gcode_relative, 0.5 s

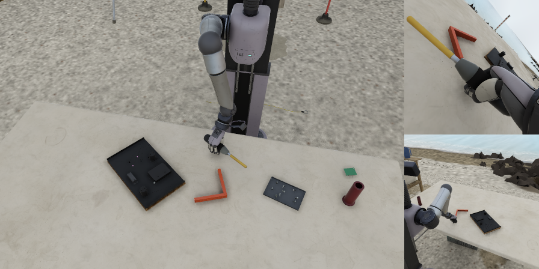R 478 -51 22, 6 11 -99, 87 -50 0, 0, tips 12 38 101, 18 41 102, 4 38 101, -10 36 99. Base. Camera 1321 73 1125, -64 -15 -76, -21 98 -1

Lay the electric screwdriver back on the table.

G91 G1 X0.8 Y-1.4 Z-12.2
M100 (ring) 0.8 -0.9 -0.6
